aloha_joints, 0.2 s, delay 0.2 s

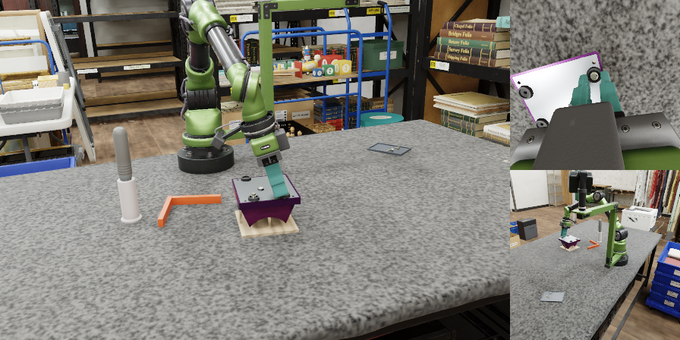R joints 11 38 13 84 -9 66 -98, 504 39 103, 7 26 -96, 96 -26 -1, 18. Camera 1345 -289 467, -89 29 -34, 33 94 -4
[0.197, 0.656, 0.234, 1.459, -0.159, 1.148, -1.716, 0.19]

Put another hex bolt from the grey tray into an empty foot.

[0.195, 0.643, 0.234, 1.451, -0.166, 1.174, -1.719, 0.19]
